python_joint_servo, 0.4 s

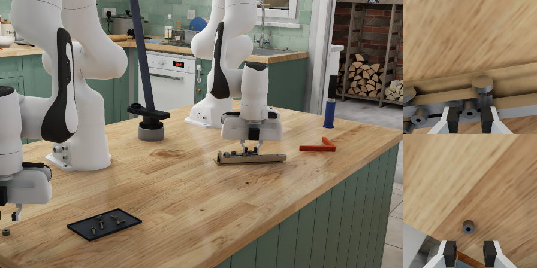R joints -56 24 -5 136 6 19 -15, 302 -799 806, 1 -1 -100, 77 64 0, 30. L joints 48 25 -5 136 6 19 -12, 431 24 805, 0 0 -100, 77 64 0, 24. Camera 1260 -1361 1295, -58 77 -27, 79 61 3
right.servo_j([-0.971, 0.427, -0.079, 2.378, 0.105, 0.335, -0.266])
right.gripper.move(0.030)
left.servo_j([0.843, 0.434, -0.090, 2.369, 0.108, 0.340, -0.214])
left.gripper.move(0.024)

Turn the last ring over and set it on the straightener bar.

right.servo_j([-0.982, 0.488, -0.068, 2.357, 0.116, 0.296, -0.277])
